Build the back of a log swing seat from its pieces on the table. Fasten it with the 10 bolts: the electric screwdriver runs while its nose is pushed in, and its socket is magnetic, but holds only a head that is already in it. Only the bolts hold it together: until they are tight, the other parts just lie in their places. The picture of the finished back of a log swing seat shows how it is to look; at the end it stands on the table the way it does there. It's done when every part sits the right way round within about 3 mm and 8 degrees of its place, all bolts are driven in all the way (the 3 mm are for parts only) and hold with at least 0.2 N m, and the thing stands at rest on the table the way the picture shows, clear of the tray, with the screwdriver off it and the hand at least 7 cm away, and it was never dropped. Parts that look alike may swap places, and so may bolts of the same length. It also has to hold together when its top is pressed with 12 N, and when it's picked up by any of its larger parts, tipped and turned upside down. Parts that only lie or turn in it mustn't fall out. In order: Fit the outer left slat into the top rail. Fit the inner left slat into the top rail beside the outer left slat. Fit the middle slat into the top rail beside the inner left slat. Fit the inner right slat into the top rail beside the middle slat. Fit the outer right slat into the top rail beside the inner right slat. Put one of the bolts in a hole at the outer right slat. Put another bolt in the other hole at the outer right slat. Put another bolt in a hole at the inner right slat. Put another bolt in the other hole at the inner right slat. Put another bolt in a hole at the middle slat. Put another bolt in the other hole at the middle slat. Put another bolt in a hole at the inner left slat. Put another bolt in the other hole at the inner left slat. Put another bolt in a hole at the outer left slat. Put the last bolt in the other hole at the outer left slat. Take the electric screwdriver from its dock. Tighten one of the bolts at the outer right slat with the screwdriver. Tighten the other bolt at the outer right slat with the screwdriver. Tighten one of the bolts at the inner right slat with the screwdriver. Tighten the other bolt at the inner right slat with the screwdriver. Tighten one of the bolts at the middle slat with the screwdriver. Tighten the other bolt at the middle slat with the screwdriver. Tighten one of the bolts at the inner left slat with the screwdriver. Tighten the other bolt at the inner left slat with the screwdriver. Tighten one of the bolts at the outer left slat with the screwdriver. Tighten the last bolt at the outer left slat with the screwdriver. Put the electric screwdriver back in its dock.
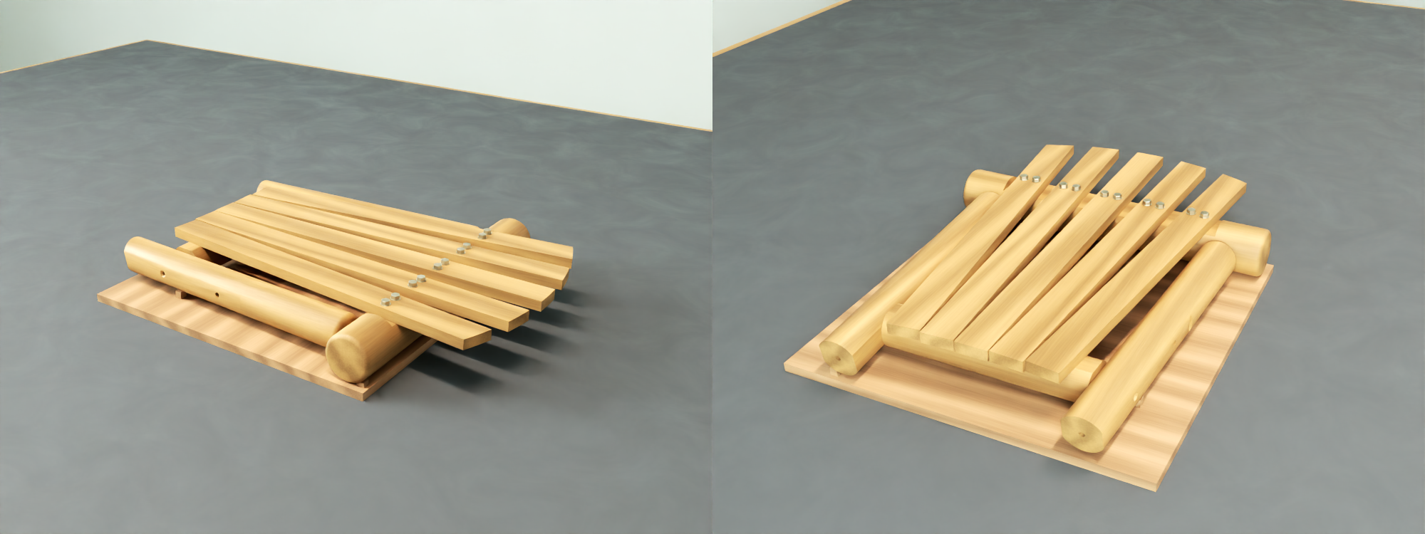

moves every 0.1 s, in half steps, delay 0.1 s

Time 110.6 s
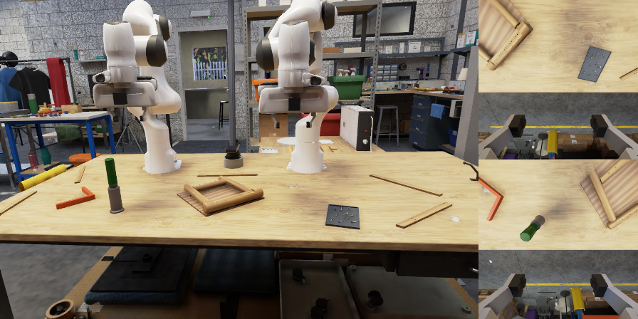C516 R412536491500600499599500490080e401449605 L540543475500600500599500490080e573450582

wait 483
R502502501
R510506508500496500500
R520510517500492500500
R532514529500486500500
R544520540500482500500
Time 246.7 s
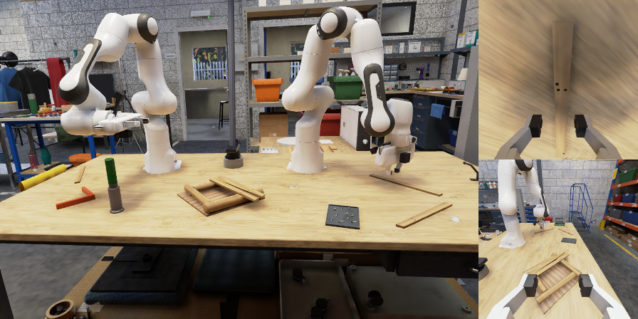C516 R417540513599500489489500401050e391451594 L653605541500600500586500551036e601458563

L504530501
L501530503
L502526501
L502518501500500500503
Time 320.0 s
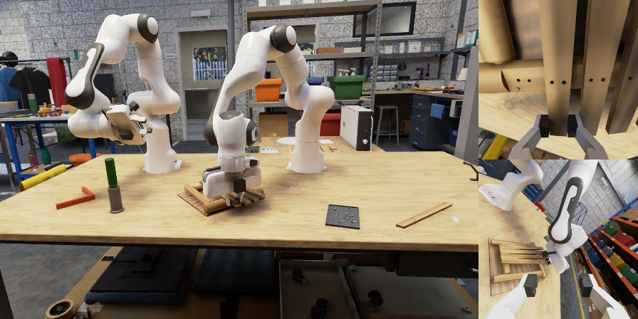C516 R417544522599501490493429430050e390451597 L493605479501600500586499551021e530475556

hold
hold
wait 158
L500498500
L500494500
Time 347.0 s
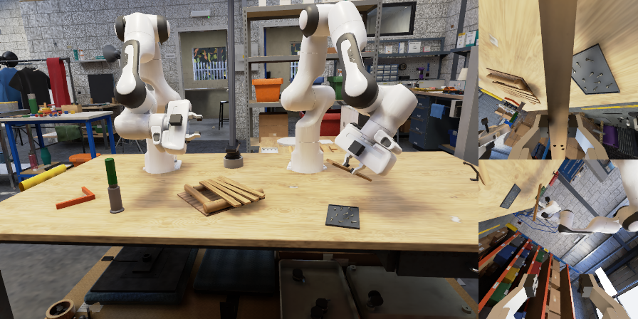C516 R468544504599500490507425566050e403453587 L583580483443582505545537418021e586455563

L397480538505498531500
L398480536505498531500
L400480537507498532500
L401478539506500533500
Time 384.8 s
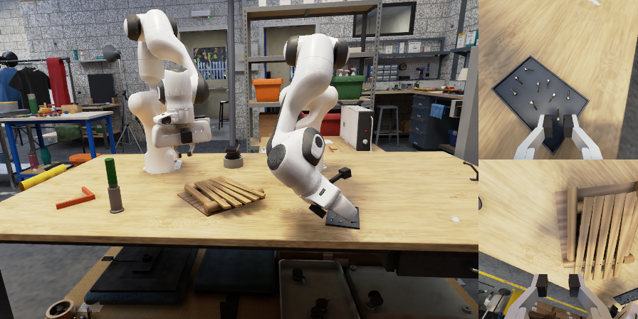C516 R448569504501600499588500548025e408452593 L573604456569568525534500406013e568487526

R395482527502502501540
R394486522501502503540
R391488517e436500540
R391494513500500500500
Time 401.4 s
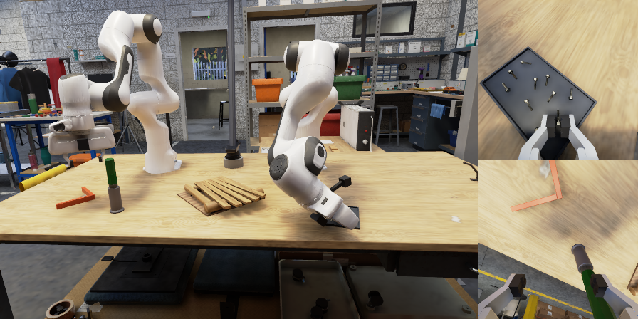C516 R366572500500600499588500547080e395452591 L574610457568568528538500408006e568491523

L488462523504504514500
L482456536506504519500
L474452548507506525500
L463452562508508532500
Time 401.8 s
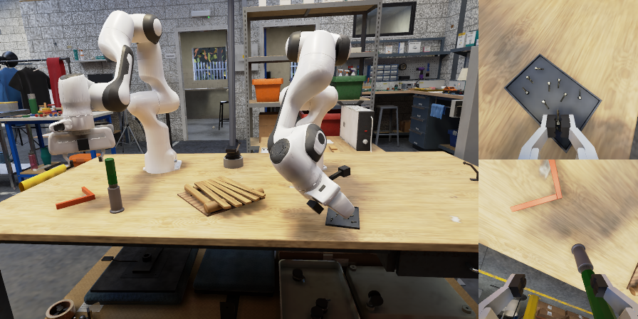C516 R366572500500600499588500547080e395452591 L571603462563573528535505406006e570482529

L451454568509510539500
L442458569508512540500
L432464566508512540500
L425470564508512540500
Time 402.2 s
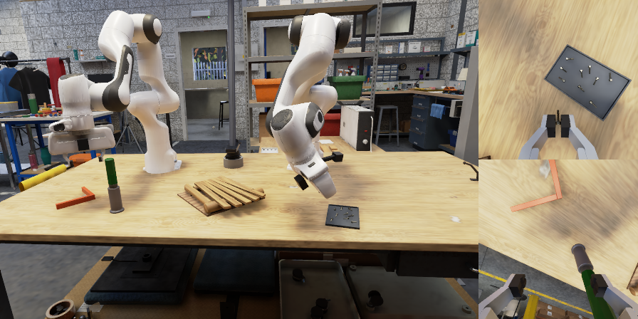C516 R366572500500600499588500547080e395452591 L561593476545585527523518404006e574467542

L418476558506514540500
L412480549506514540500
L405484541503514541500
L399488532503514541500
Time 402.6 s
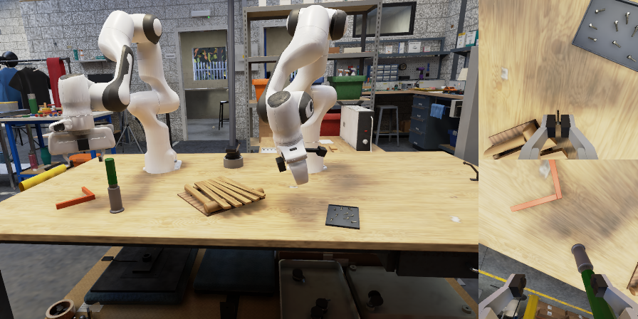C516 R366572500500600499588500547080e395452591 L544587488522594527506527404006e574460553

L395492525502514540500
L395498519500514540500
L394502510497516541500
L394506503497516541500
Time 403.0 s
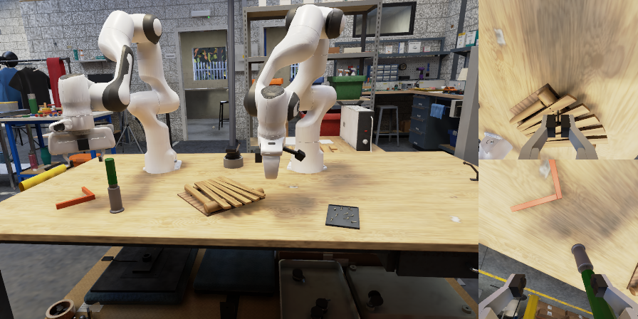C516 R366572500500600499588500547080e395452591 L522586494497596527488527404006e573459555

L397510494495514541500e515530452
L399514486495514541500
L404520477493514540500
L411524469491512539500
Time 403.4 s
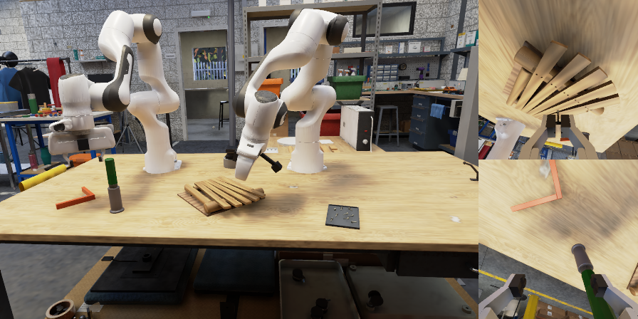C516 R366572500500600499588500548080e395452591 L500588493473593526469518406006e574464546

L424524467493510534500
L443520469495508528500
L460514474495506522500
L475510481496502513500
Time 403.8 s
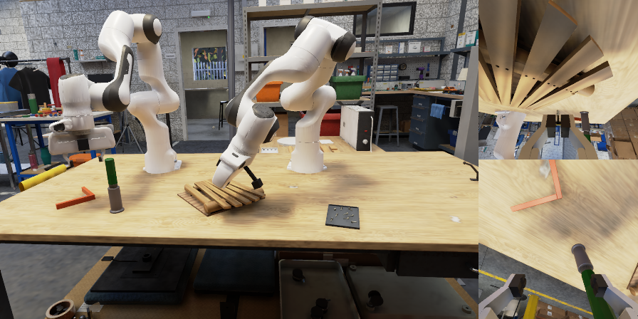C516 R366572500500600499588500548080e395452591 L484592487454585525458505409006e577477533

L487504489498500508500
hold
hold
hold
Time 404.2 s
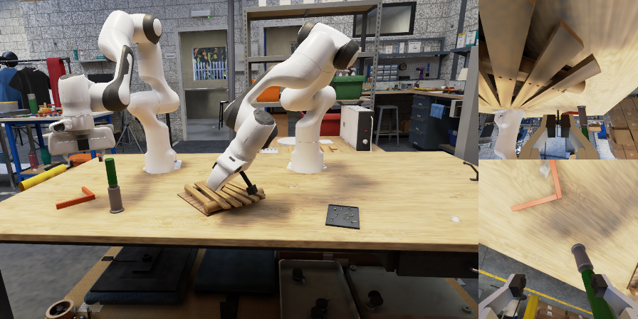C516 R366572500500600499588500547080e395452591 L481593484449583524457500410006e578481529

hold
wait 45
L498504499
L498510499
L497518501
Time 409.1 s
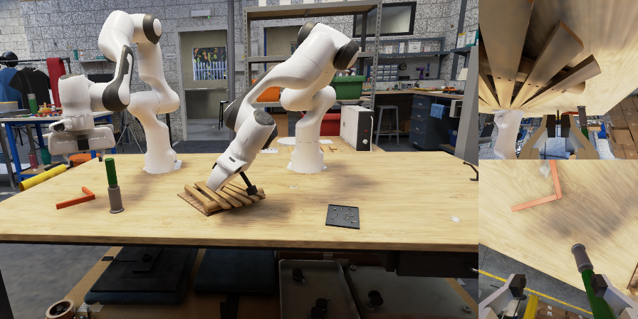C516 R366572500500600499588500547080e395452591 L480594484449583524457500410006e578481529

L498524499
L498524499
L498520499
L498514499
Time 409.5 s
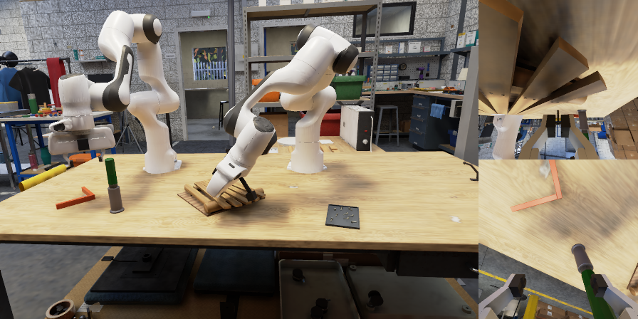C516 R366572500500600499588500548080e395452591 L480599484449582525457500410006e577484527

L500510500
hold
hold
L500502500
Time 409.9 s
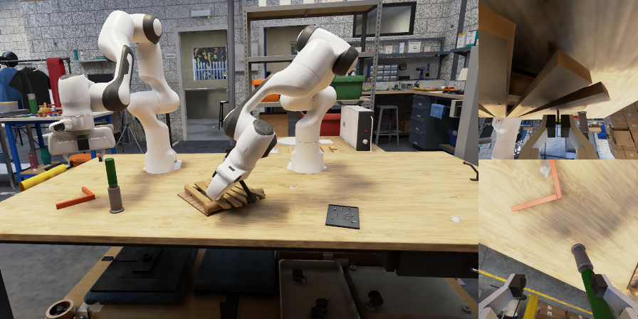C516 R366572500500600499588500547080e395452591 L480601484449583524457500410006e577486526

L499502502
hold
L501500498
hold
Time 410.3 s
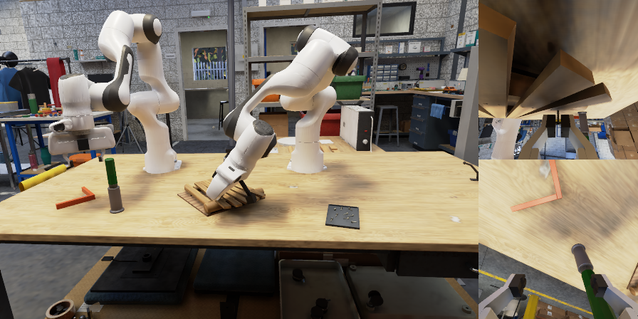C516 R366572500500600499588500547080e395452591 L480601484449583524457500410006e577486526

hold
L502502501
hold
L499502502
hold
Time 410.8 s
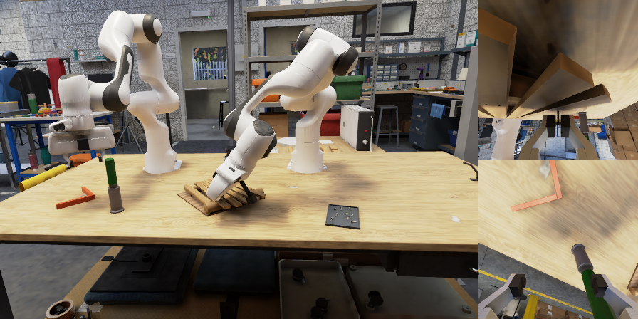C516 R366572500500600499588500547080e395452591 L480601484449583524457500410006e577486526

L499502502
L500502500
hold
hold
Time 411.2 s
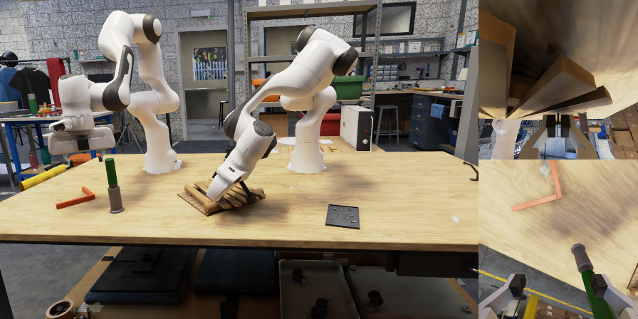C516 R366572500500600499588500547080e395452591 L480602485449583524457500410006e577486526

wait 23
L500500500500500500515
L500500500500500500506
hold
hold
hold
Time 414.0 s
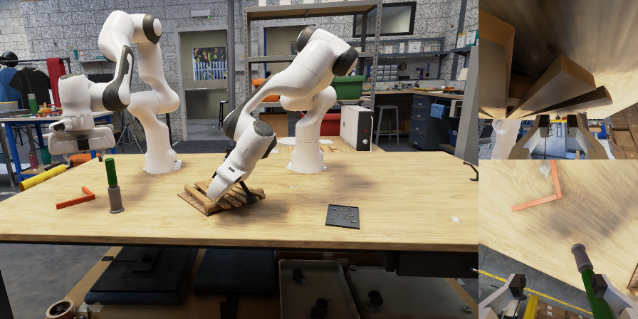C516 R366572500500600499588500547080e395452591 L480602485449583524457500410020e577486526

hold
hold
hold
hold
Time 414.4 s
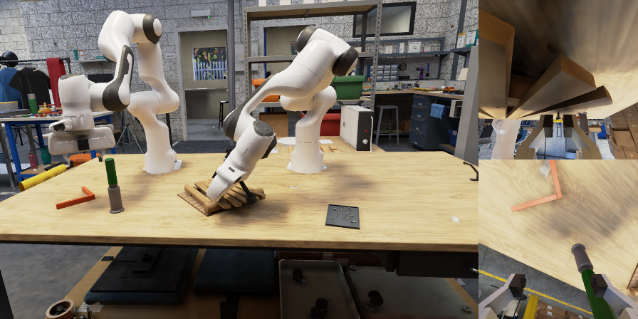C516 R366572500500600499588500547080e395452591 L480602485449583524457500410012e577486526

hold
hold
hold
hold
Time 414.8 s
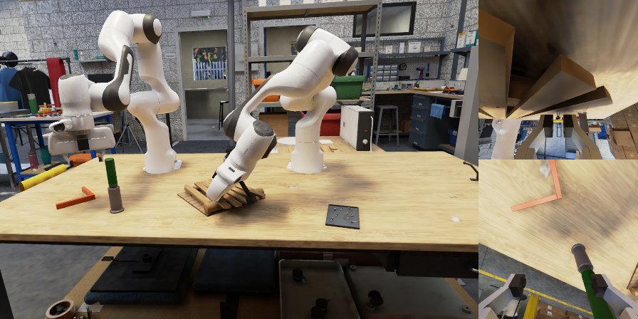C516 R366572500500600499588500547080e395452591 L480602485449583524457500410012e577486526

hold
hold
hold
hold
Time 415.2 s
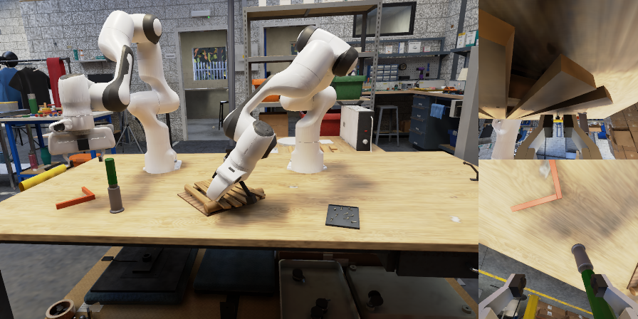C516 R366572500500600499588500547080e395452591 L480602485449583524457500410012e577486526

hold
hold
hold
hold
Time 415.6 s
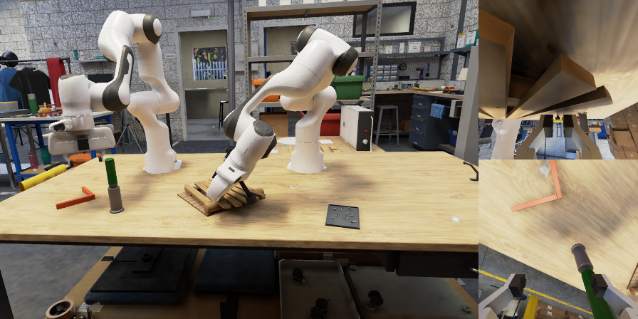C516 R366572500500600499588500547080e395452591 L480602485449583524457500410012e577486526

hold
hold
L500496500
L500492500
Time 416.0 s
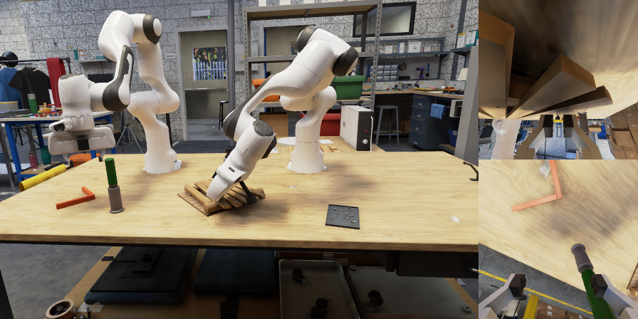C516 R366572500500600499588500547080e395452591 L480602485449583524457500410012e577486526

L507486498501500496500
L516482495501498492500
L533480490502496488500
L549486484504494480500
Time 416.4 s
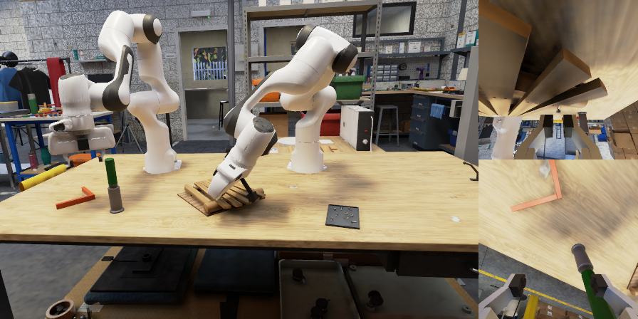C516 R366572500500600499588500547080e395452591 L482599484451584524458502409012e577483528

L570492479503492472500
L581496476503490465500
L595500472505486459500
L602504472503486457500
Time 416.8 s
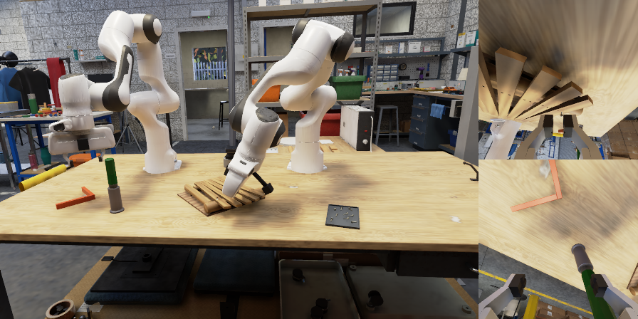C516 R366572500500600499588500547080e395452591 L496597480467591524465511407012e574476534

L605504469502486456500
L603506468502486456500
L600508470500486456500
L602510472498486455500
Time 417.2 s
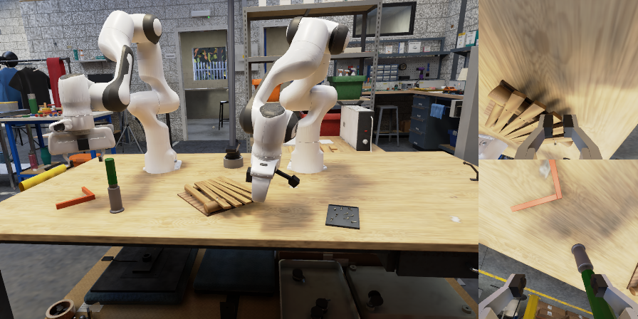C516 R366572500500600499588500547080e394452591 L518598473493597524481522404012e571472537

L602508472495486456500
L602508472495486456500
L600508470493486456500
L598508469493486456500
